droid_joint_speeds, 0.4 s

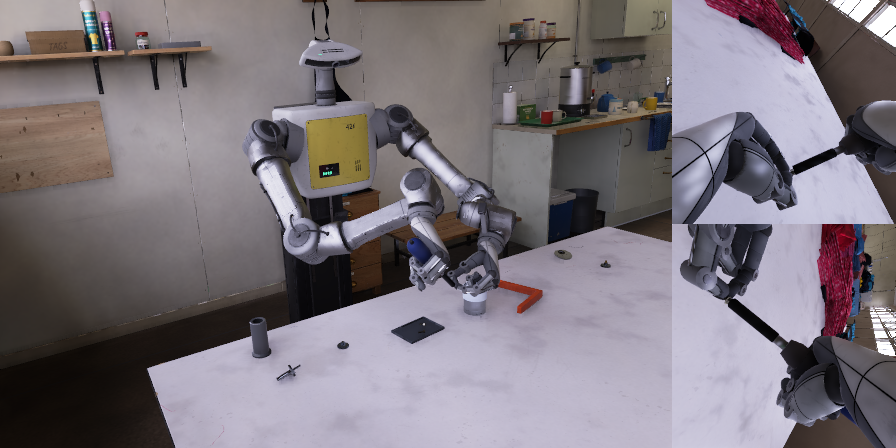R joints 50 12 -34 83 -4 -102 2, 741 -169 963, 2 -68 -73, 94 26 -21, 0, tips 23 65 115, 22 42 72, 6 41 72, -10 35 69. L joints 43 27 -40 89 64 -46 75, 716 -33 920, -20 -91 -38, -94 6 34, 0, tips 18 -43 122, 20 -56 122, 7 -49 68, -11 -47 60. Torso joints 727. Base. Camera 1575 -759 1427, -85 43 -29, 47 88 -7

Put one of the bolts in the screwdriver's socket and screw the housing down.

[-0.01, 0.00, 0.00, 0.02, 0.00, -0.02, 0.00, 1.00, 0.000, 0.000, 0.000, 0.000, 0.000, 0.000, 0.000, 0.000, 0.000, 0.000, 0.000, 0.000, 0.00, 0.00, 0.00, 0.00, 0.00, 0.00, 0.00, 1.00, 0.000, 0.000, 0.000, 0.000, 0.000, 0.000, 0.000, 0.000, 0.000, 0.000, 0.000, 0.000, 0.000, 0.000, 0.000, 0.000]
